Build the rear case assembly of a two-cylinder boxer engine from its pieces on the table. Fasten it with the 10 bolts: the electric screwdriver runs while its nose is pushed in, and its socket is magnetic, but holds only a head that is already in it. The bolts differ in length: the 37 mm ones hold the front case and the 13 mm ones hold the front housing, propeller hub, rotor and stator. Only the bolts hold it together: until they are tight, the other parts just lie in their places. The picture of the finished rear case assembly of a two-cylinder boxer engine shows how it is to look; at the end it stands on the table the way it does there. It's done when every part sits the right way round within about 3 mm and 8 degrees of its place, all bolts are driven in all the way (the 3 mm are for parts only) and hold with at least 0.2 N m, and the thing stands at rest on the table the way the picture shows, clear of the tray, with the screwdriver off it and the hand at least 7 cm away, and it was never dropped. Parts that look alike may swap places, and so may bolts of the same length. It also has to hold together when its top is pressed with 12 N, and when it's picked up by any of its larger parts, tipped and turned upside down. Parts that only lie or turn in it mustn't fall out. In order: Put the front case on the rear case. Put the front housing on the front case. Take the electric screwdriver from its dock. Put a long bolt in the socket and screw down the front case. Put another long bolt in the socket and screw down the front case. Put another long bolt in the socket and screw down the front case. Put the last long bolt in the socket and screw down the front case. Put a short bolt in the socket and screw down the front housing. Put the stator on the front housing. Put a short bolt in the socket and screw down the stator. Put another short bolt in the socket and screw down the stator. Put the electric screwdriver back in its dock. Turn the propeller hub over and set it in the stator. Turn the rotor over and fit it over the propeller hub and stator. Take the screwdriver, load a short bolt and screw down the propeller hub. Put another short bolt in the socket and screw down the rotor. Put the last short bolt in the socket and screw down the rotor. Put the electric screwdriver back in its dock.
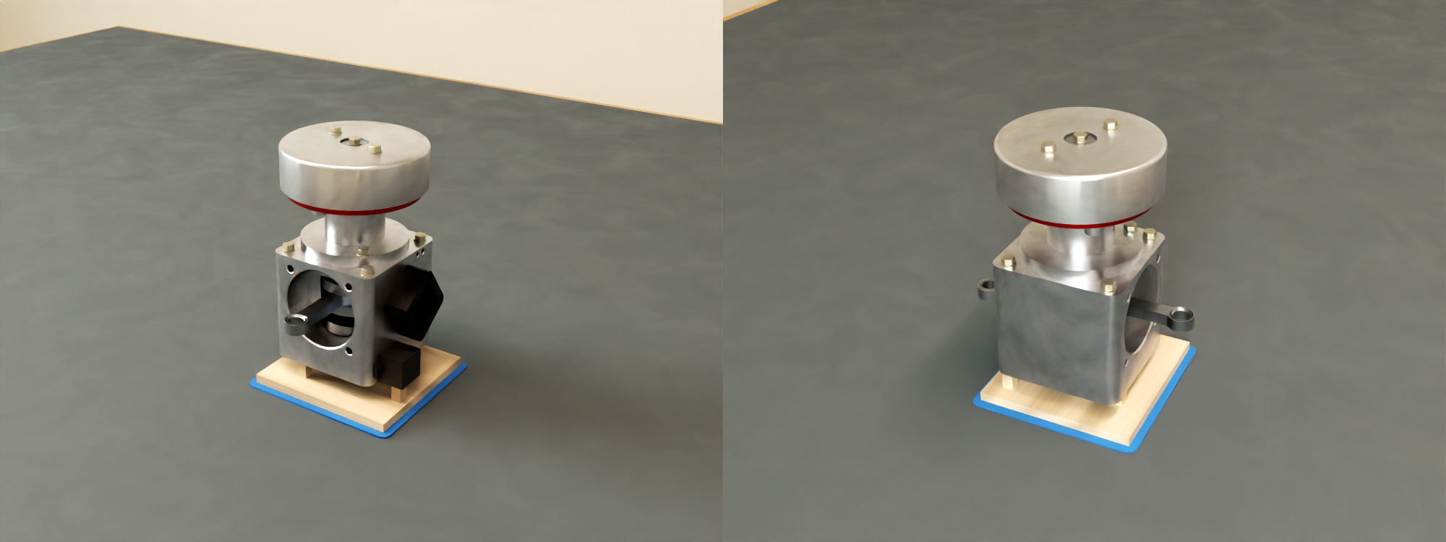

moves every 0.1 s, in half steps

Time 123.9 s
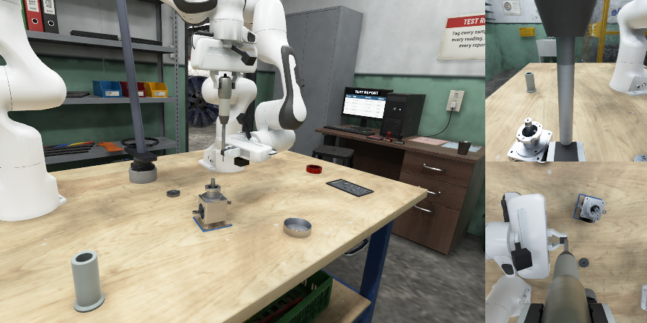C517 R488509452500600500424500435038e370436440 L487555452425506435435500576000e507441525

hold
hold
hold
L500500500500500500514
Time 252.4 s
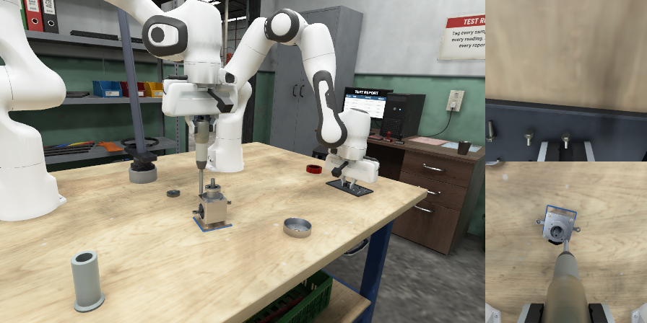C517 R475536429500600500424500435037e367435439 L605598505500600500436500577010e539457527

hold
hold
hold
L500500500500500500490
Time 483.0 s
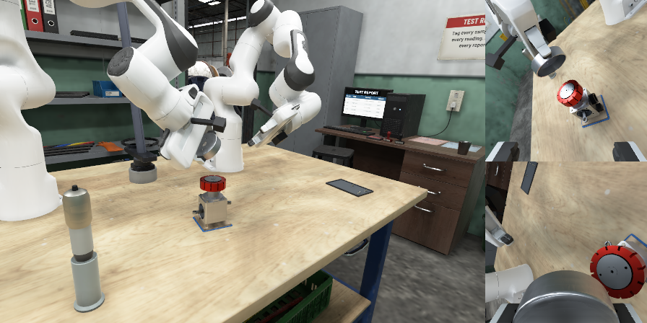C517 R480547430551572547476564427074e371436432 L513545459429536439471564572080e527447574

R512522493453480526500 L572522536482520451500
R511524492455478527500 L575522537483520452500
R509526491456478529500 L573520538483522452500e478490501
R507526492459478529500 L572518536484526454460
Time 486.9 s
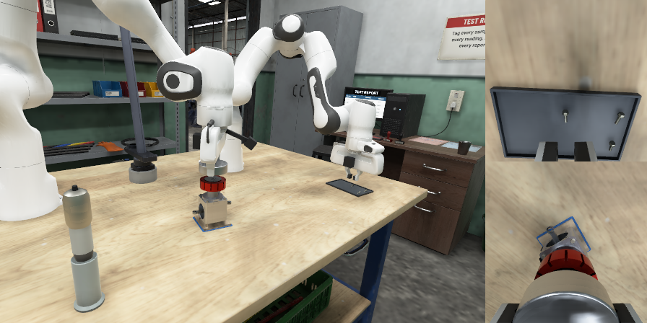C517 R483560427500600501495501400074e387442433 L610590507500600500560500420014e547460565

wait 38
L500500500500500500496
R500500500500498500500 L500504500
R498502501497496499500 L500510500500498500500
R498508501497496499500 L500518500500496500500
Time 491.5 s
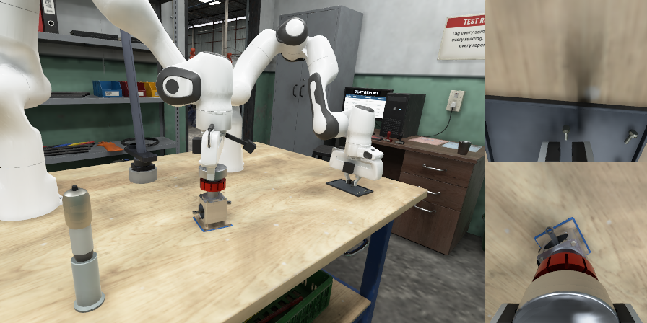C517 R483563427500600500499500400074e389442434 L610595507500600500563500422010e550464564

R500512500 L500512500e507510505
R500504500 L500506500
L500504500
hold
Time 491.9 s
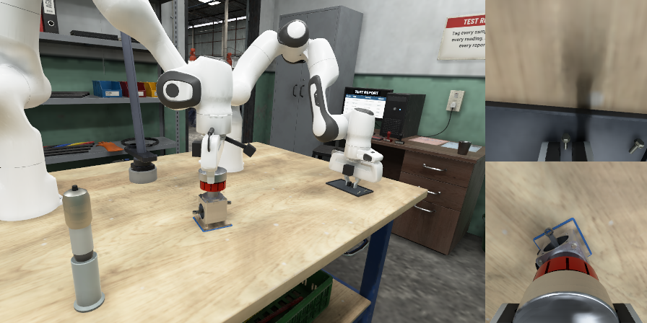C517 R483565427500600500499500400074e390443434 L610598507500600500563500423010e551465564

hold
hold
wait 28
R500504500
R502510499
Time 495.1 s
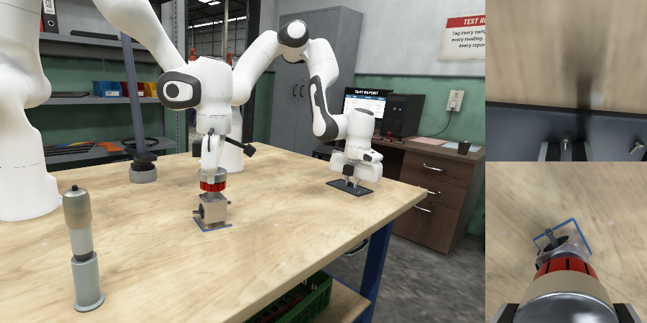C517 R483566427500600500499500400074e390443434 L610598507500600500563500423010e551465564

R502512499
R502508499
hold
hold
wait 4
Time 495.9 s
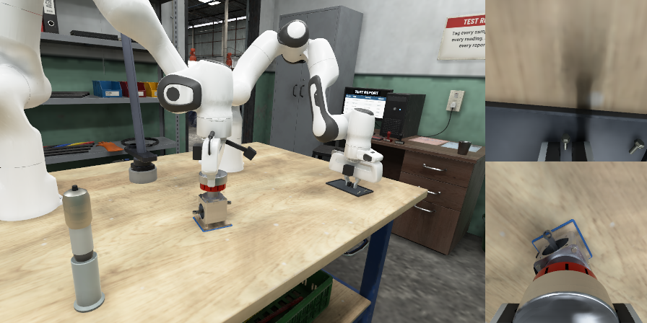C517 R483567427500600500499500400074e392444434 L610598507500600500563500423010e551465564

R500508500
R500520500
R500524500
R500514500
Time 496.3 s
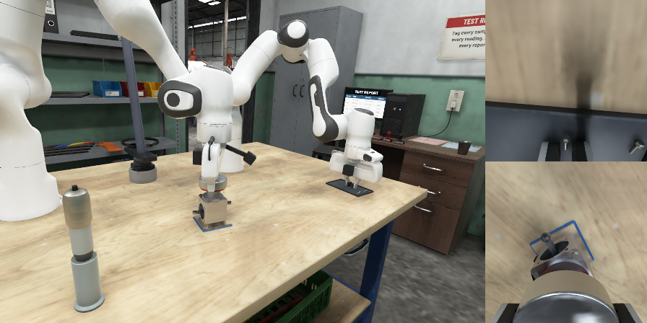C517 R484570427500600500499500400074e394445434 L610598507500600500563500423010e551465564

hold
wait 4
L500500500500500500491
hold
hold
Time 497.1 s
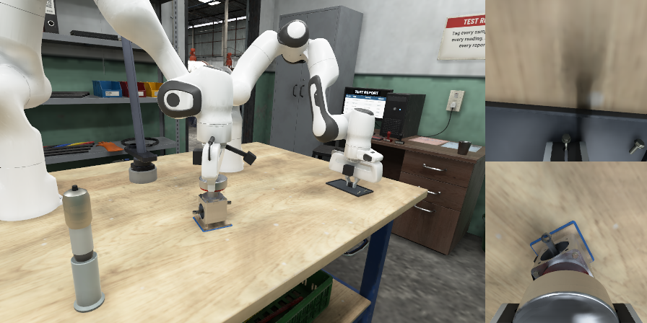C517 R484570427500600500499500400074e394445434 L610598507500600500563500423002e551465564

hold
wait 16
R502502499
hold
R503502501
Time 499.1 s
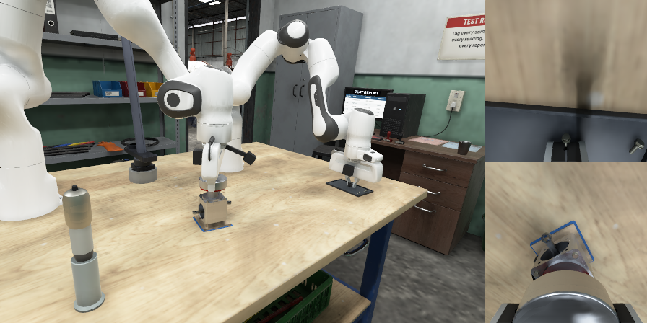C517 R484570427500600500499500400074e394445434 L610598507500600500563500423002e551465564

hold
R502502504
hold
R499502503
R499504503
R496504502
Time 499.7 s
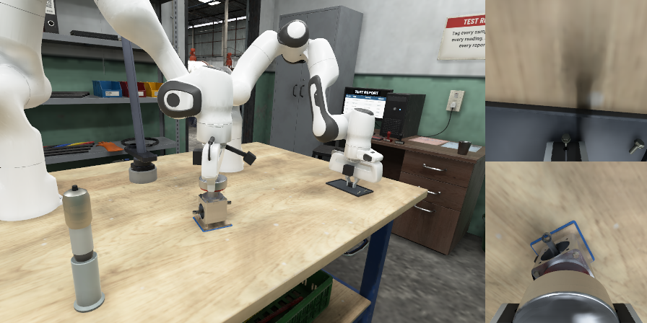C517 R484571427500600500499500400074e394445434 L610598507500600500563500423002e551465564

hold
R497502499
R498502496
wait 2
R501502497
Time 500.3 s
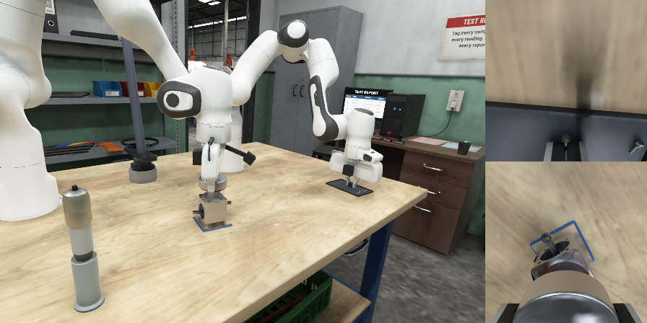C517 R483571427500600500499500400074e394445434 L610598507500600500563500423002e551465564

R503502496
hold
R501502497
R500502500
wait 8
R500502500500500500514
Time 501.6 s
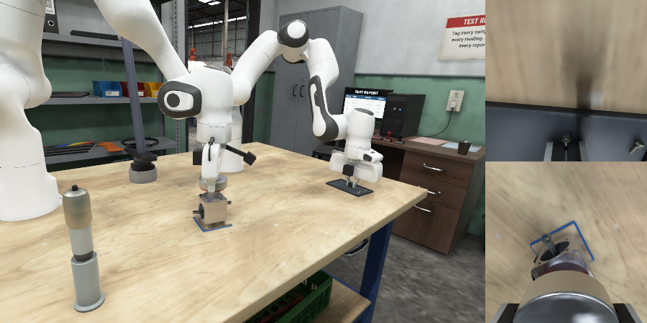C517 R484571427500600500499500400074e394445434 L610598507500600500563500423002e551465564

hold
hold
R500500500
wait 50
R499496498
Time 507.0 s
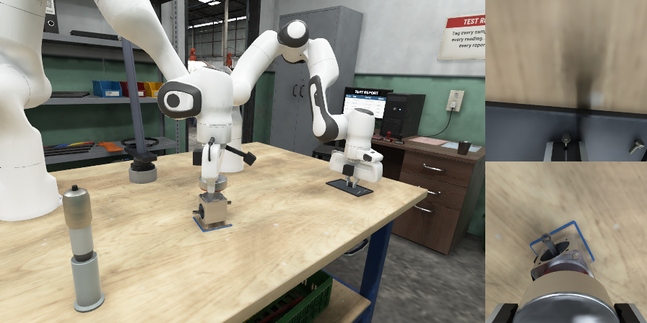C517 R484571427500600500499500400080e394445434 L610598507500600500563500423002e551465564

R499490498
R500480500
R498470501
R499460498
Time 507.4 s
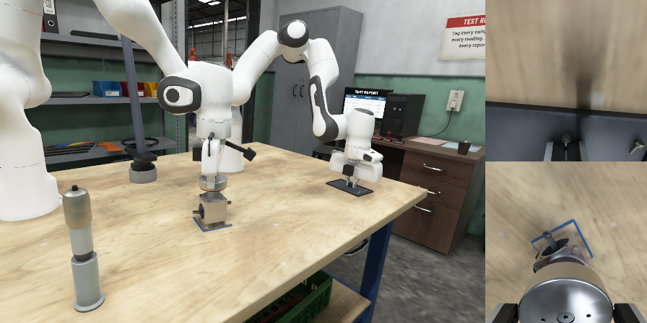C517 R483567427500600500499500400080e391444434 L610598507500600500563500423002e551465564

R499448494500502500500
R493444483500506500500
R485442472500510500500
R472444458501516502500
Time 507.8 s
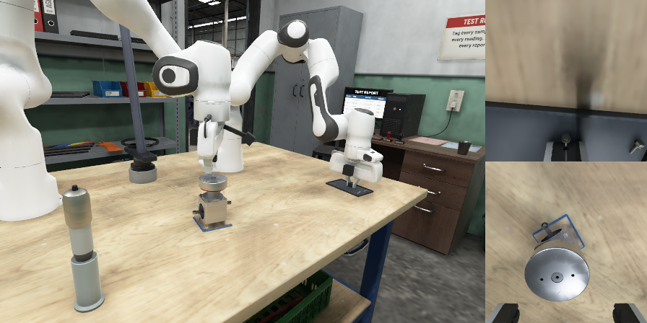C517 R482556424500600500495500400080e383440433 L610598507500600500563500423002e551465564

R467444445501520502500
R462450434500522500482
R459454429500524500500
R454460425501526502500
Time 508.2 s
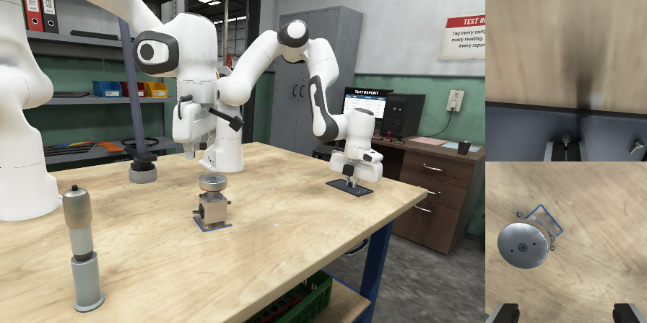C517 R474545411501600500479500402074e371436431 L610598507500600500563500423002e551465564

R453468423501526502500
R451474419500524500500
R451476419498524501500
R450478418499524503500
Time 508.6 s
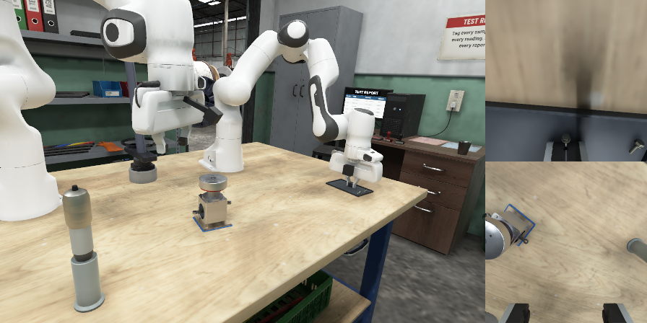C517 R464539394501600500461500408062e362434429 L610598507500600500563500423002e551465564

R450480418501524502500
R449482416500526500500
R450486418500526500500
R450494418498524501500
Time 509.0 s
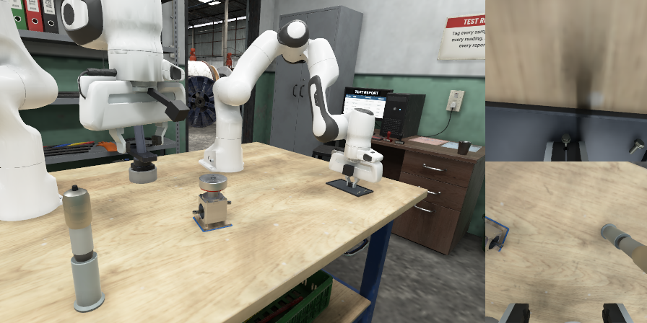C517 R453535376501600500445501417062e357434427 L610598507500600500563500423002e551465564

R449500419498524501500
R451510422500524500500
R451518424500524500500
R458524436500522500500
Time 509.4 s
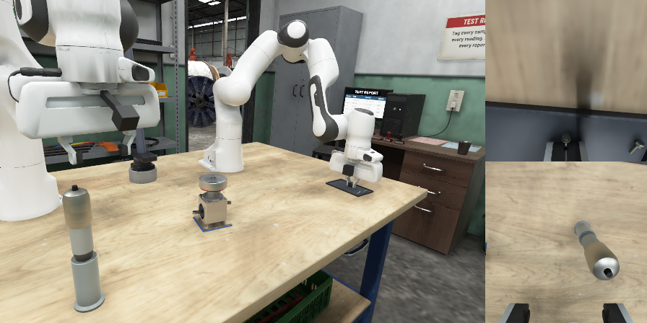C517 R444536362500600500433501426062e357434425 L610598507500600500563500423002e551465564

R467524452498516501500
R478522469498510501500
R490516482498506501500
R498510492
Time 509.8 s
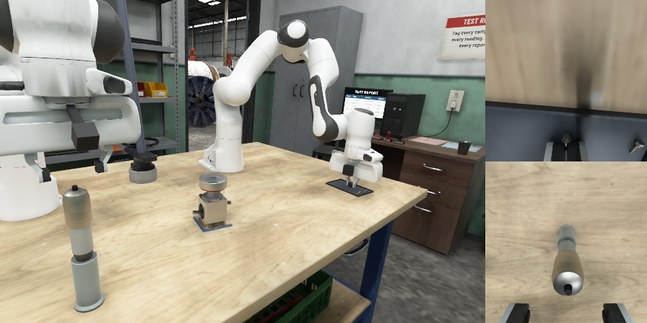C517 R437541352500600500425500434062e359435423 L610598507500600500563500423002e551465564

hold
R500500500500500500500
hold
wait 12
R500504500
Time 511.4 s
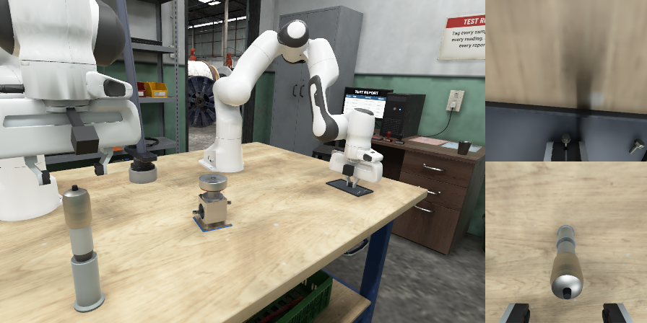C517 R437541352500600500425500434062e360435423 L610598507500600500563500423002e551465564

R499510498
R499520498
R499532498
R500540500
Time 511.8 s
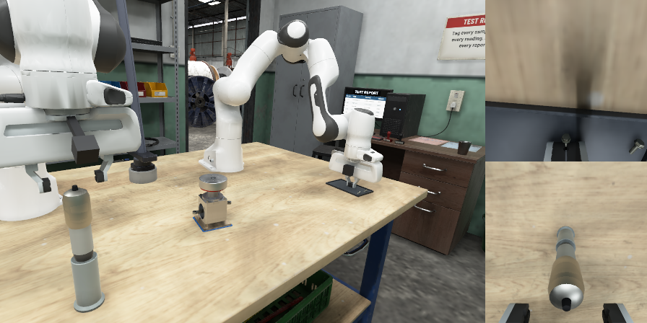C517 R437545352500600500425500434062e362435422 L610598507500600500563500423002e551465564

R500540500500500500490
R500534500
R498528501
R500520500
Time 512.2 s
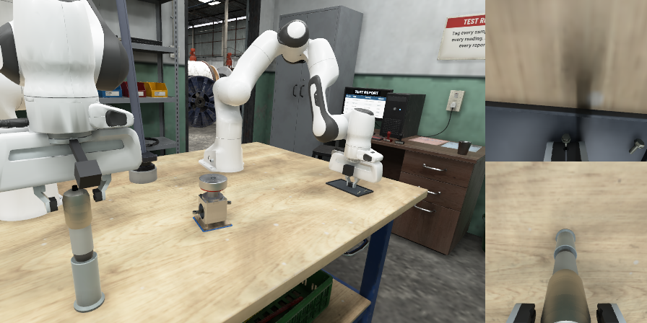C517 R437553352500600500425500434052e367436420 L610598507500600500563500423002e551465564

R500512500
hold
hold
R500500500500500500460
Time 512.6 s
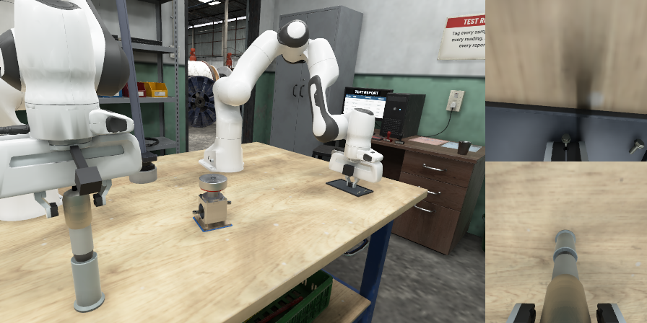C517 R437554352500600500425500434052e368437420 L610598507500600500563500423002e551465564

R500500500500500500460
R500500500500500500460
R500500500500500500460
R500500500500500500490
R500500500500500500490
R500500500500500500490
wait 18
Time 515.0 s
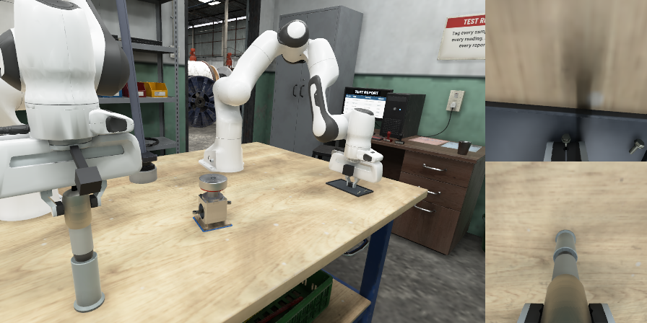C517 R437554352500600500425500434037e368437420 L610598507500600500563500423002e551465564

R500494500 L500494500
R500486500 L498488501
R500470500 L495476498498494501500
R500456500 L486468496496486505500
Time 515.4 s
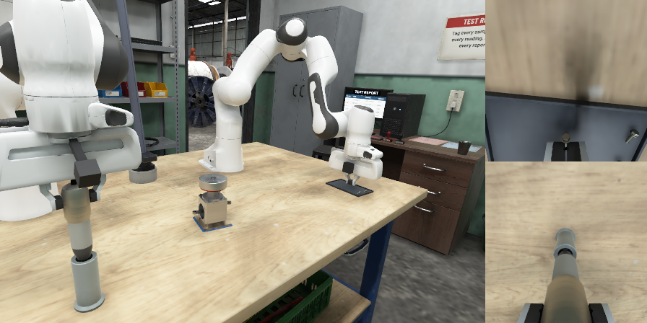C517 R437551352500600500425500434037e366436420 L609594507499600499566500425002e550463564

R500444500 L478460489494476510500
R500440500 L467458486492468514500
R500438500 L456458483492460518500
R502438499e463496507 L448460480491452521500
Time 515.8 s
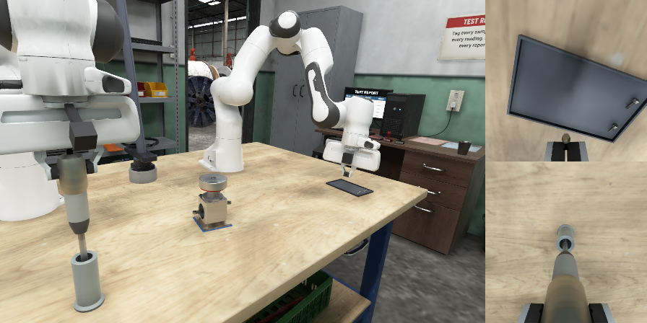C517 R437539352500600500425500434037e359435423 L601586504490599492583504444002e544457566

R505440504 L443466479490450524500
R508442510 L440470478491450525500
R513442525 L436472476495450528500
R519444540 L434472475495450528500e472482511
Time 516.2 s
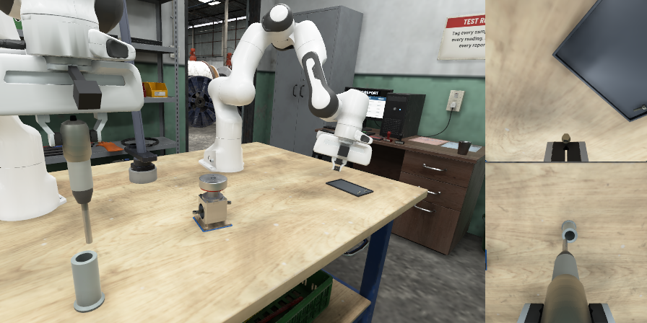C517 R439527355500600500424500435037e352434425 L588579499478596481596518478002e537452567

R532450558 L432476476498452529500
R538456570 L435478476498452530500
R542466582 L436478476500454534500
R545470587 L438478479500454534500
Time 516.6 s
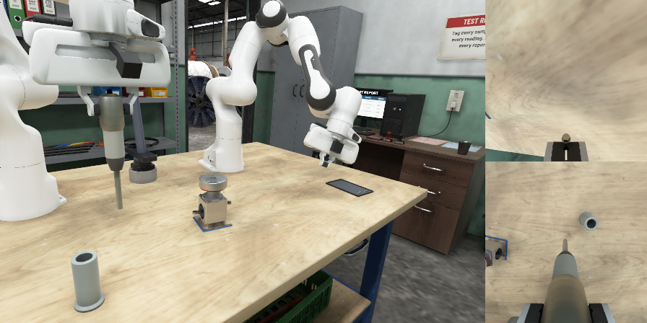C517 R447518371500600500424500435037e347434428 L575574494465589471591540512002e531448568

R545476587 L436482478503454535500
R545478587 L437482477506456536500
R544482588 L437482477507458537500
R544484592 L439482476507458537500e492498514
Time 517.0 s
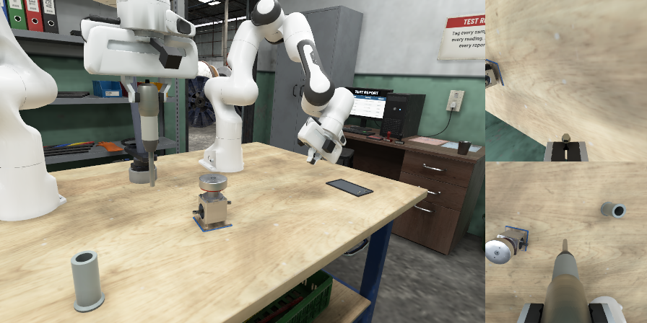C517 R457514389500600500424500435037e347434431 L561570490455580461569559542002e527445569

R546486591 L438484475508460539500
R547488590 L435486474509462541500
R547490590 L434486475510464543500
R548492592 L436484476511464542500
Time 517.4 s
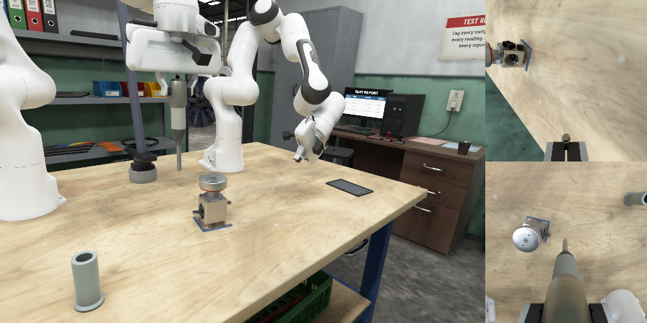C517 R466512409500600500424500435037e351434432 L548567484445568452534571562002e526445571

R546494593 L436484476514466542500
R544494592 L436484476515468544500
R544492592 L435486477514470547500
R546494591 L436488476516472546500
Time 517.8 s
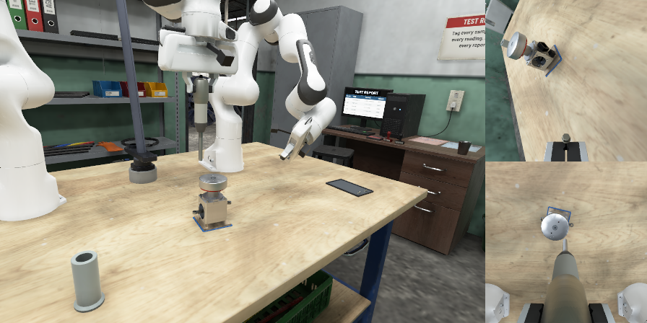C517 R476511428500600500424500435037e358434434 L534564479437555445494567574002e526445572

R549494589 L435488472516474546500
R547496586 L436486471519476547500
R543494579 L436486471520478548500
R535492568 L436486471520480548500
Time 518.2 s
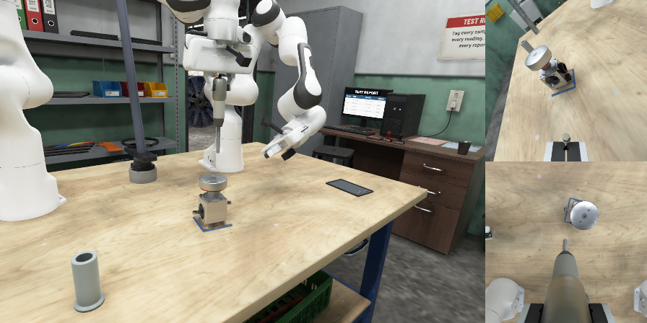C517 R486510446500600500424500434037e367435436 L520561473430540440460547579002e529447571

R524494548 L436488471520482548500
R515498531 L438490470520484548500
R507500512 L440490469521486546500
L443492472519488542500
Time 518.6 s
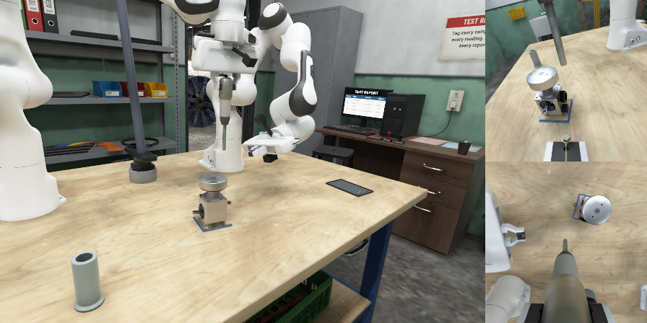C517 R488510452500600500425500434037e371436437 L507559466426524437439516578002e537452569

L452492474515490535500
L462494477512494526500
R500498500 L476496486508498514500
L487498493
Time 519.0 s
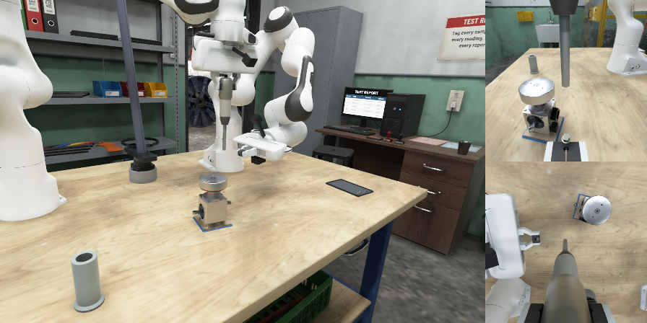C517 R488510452500600500425500434037e371436437 L500558462425517435435500576002e542456567

L496500497499500503500
L499500498
hold
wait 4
L499500498
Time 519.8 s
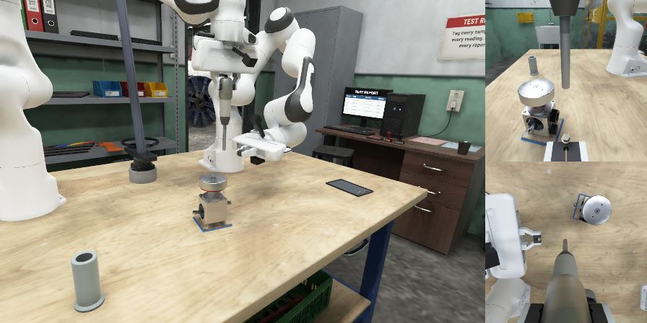C517 R488510452500600500425500434037e371436437 L500558462425516435435500576002e543457567

L495500496
L491500491
L484500488
L479500482
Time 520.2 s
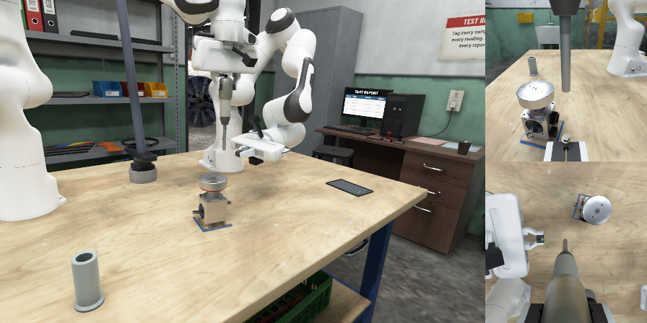C517 R488510452500600500425500434037e371436437 L498558460425516435435500576002e545458565

L473500476
L471498472
L473498476
L479498482
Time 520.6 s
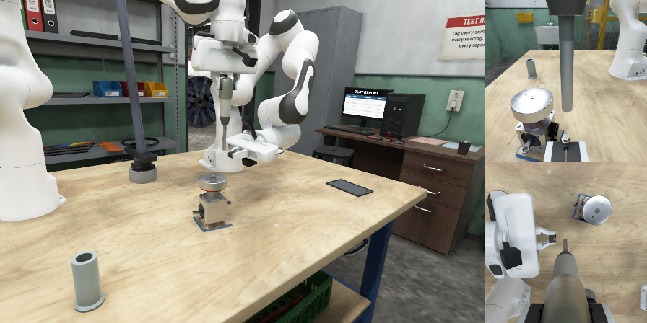C517 R488510452500600500425500434037e371436437 L492558455425516436435500576002e548461561

L487500489
L493500495
L496500497
hold
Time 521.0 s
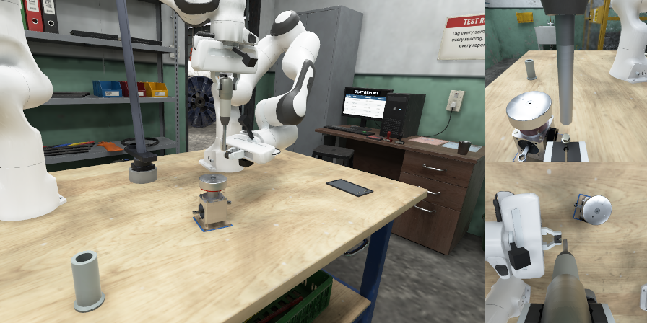C517 R488510452500600500425500434037e371436437 L490558454425516435435500576002e549462559

hold
hold
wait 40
L499500498500500500507
L495498496
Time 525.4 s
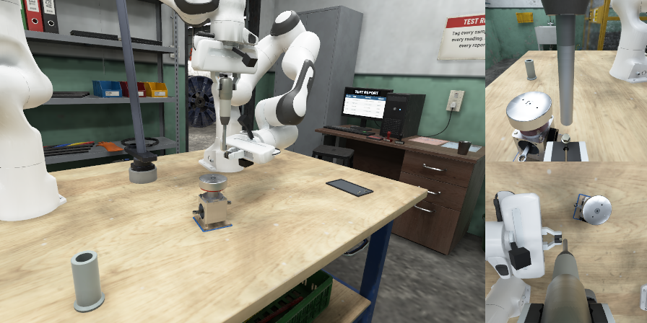C517 R488510452500600500425500434037e371436437 L490558454425516435435500576002e549462559

L492498493
L491498491
L492498493
L495494496
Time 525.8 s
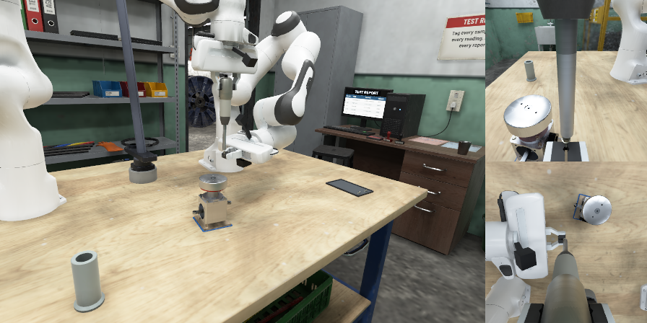C517 R488510452500600500425500434037e371436437 L488558452425516435435500576002e550462557

L497492499
L500494500
L500496500
L502496499
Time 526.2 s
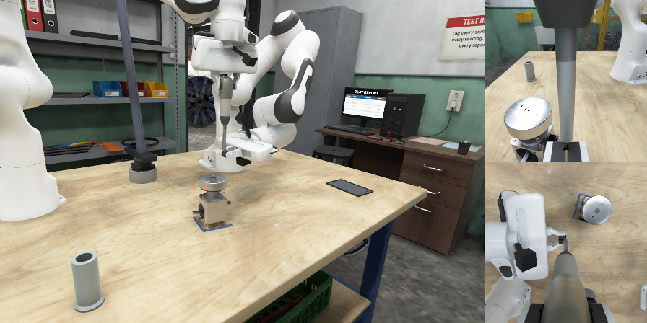C517 R488510452500600500425500434037e371436437 L488557452425516435435500576002e549462558

hold
L500496500
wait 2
L498498501
hold
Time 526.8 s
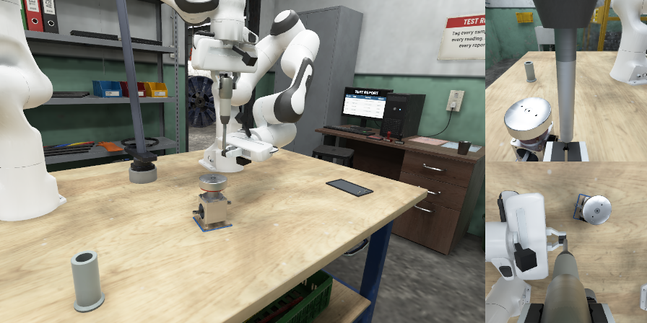C517 R488510452500600500425500434037e371436437 L488556452425516435435500576002e549461558

L499496498
hold
R500502500 L502494499
L501490502
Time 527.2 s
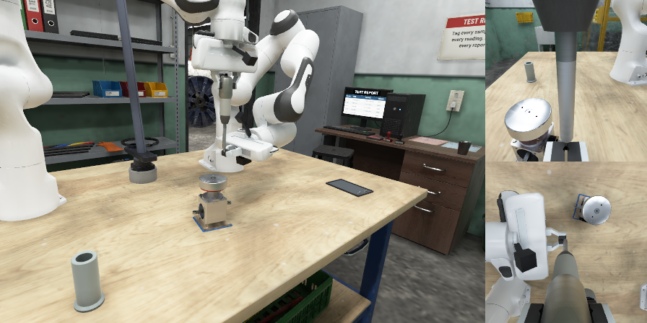C517 R488509452500600500425500434037e371436437 L488556452425516435435500576002e549461558

L500490500
L500492500
L500492500
L500494500
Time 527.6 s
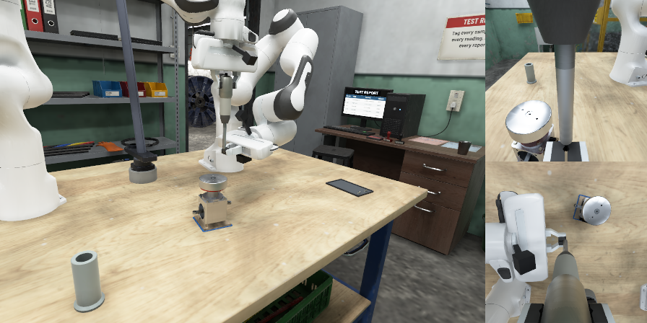C517 R488509452500600500425500434037e371436437 L488554452425516436435500576002e548460559

L500498500
L500504500
L500506500
hold
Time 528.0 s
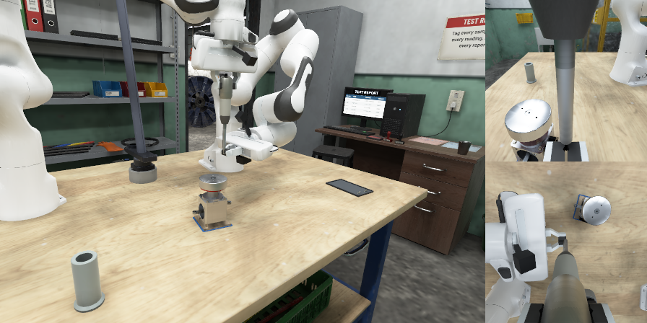C517 R488510452500600500425500434037e371436437 L488555452425516435435500576002e548461558

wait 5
L500500500500500500514
L500502500500500500512
hold
L500502500
